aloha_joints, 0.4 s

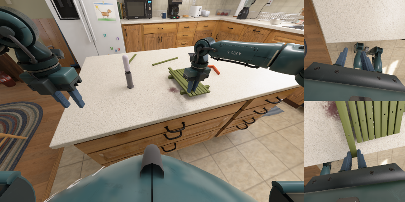R joints 102 35 -105 79 -77 87 26, 535 -210 92, -5 -2 -100, 27 -96 0, 17. L joints 121 67 -101 124 -69 98 58, 345 264 184, 0 -1 -100, 1 -100 1, 40. Torso joints 260. Base. Head 0 45. Camera 111 0 431, 71 0 -71, 0 -100 0
[2.115, 1.165, -1.760, 2.170, -1.213, 1.709, 1.015, 0.36, 1.788, 0.614, -1.840, 1.379, -1.347, 1.515, 0.456, 0.15, 0.260, 0.000, 0.000, 0.000, 0.001, 0.784]

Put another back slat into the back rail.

[2.114, 1.165, -1.760, 2.171, -1.213, 1.709, 1.015, 0.36, 1.755, 0.568, -1.841, 1.306, -1.354, 1.499, 0.419, 0.00, 0.260, 0.000, 0.000, 0.000, -0.001, 0.784]
